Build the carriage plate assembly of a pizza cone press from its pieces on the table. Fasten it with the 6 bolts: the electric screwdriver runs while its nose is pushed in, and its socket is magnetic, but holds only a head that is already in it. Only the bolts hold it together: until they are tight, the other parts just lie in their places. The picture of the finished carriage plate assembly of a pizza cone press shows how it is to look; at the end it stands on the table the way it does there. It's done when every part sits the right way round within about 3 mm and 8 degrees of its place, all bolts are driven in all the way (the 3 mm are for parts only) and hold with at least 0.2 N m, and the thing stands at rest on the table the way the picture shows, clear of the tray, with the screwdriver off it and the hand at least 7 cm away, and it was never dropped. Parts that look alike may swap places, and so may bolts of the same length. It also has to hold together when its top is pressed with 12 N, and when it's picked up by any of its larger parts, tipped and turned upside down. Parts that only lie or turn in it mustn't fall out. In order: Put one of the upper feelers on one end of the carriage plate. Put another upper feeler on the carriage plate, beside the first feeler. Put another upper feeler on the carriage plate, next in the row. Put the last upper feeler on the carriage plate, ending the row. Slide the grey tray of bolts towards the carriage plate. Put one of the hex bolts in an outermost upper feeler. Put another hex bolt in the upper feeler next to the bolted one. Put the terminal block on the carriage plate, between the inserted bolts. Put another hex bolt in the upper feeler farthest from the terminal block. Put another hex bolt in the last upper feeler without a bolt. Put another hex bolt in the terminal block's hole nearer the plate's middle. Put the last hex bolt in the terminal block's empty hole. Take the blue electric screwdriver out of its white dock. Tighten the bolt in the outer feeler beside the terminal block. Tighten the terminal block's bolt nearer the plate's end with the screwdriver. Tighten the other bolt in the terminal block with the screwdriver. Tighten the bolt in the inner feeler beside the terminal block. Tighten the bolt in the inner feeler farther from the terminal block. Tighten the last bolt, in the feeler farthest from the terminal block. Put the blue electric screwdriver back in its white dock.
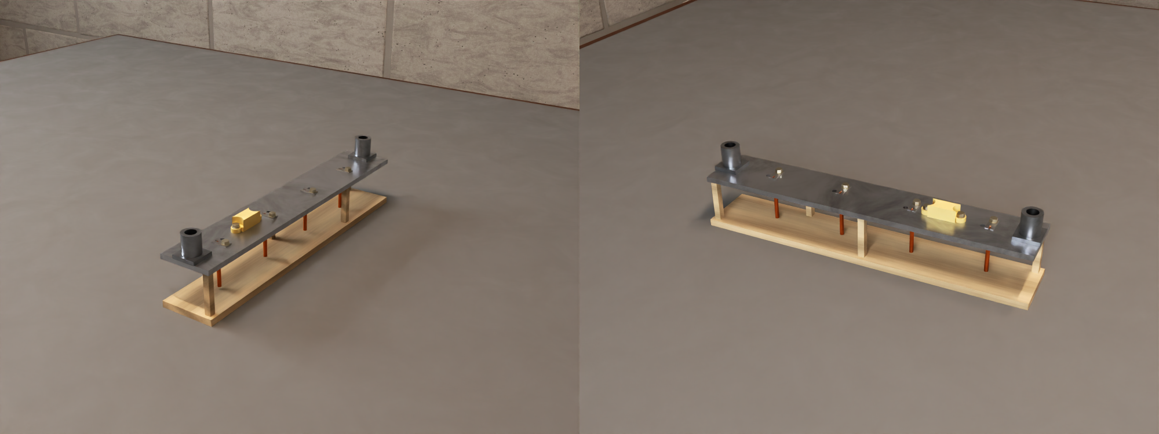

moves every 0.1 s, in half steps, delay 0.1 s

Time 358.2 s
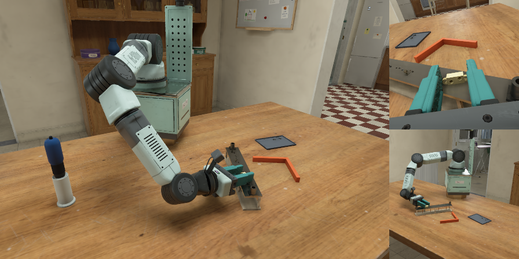C523 R542601406584514553553500415035e447534408

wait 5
R500500500500500500514
R500500500500500500508
hold
hold
hold
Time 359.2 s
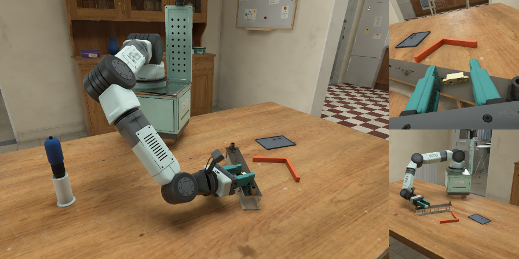C523 R542601406584514553553500415043e447534408

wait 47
R500498500
R500494500
R500490500499500502534
R500486500497500505500
R500486500493500512500
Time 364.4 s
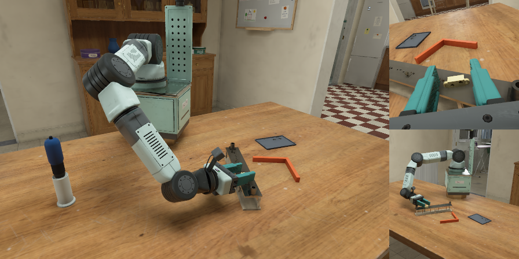C523 R542599406583516553553500415059e447531408

R500486500484500523500
R500488500478500534500
R500492500473500542500
R502494501470500548500
